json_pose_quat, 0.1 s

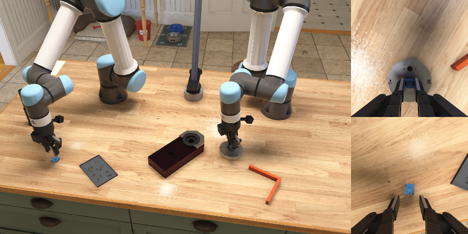R 545 -523 69, 0 0 -100, 31 95 0, 41. L 384 207 57, -7 12 -99, 87 49 0, 19. Camera 1408 142 1025, -76 -13 -64, -16 99 -1
{"right": {"position": [0.545, -0.523, 0.069], "rotation": [0.000, 0.155, 0.988, 0.000], "gripper": 0.041}, "left": {"position": [0.384, 0.207, 0.057], "rotation": [0.062, -0.505, -0.860, -0.035], "gripper": 0.019}}

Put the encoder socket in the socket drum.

{"right": {"position": [0.545, -0.524, 0.069]}, "left": {"position": [0.383, 0.207, 0.055], "rotation": [0.060, -0.504, -0.861, -0.034], "gripper": 0.015}}
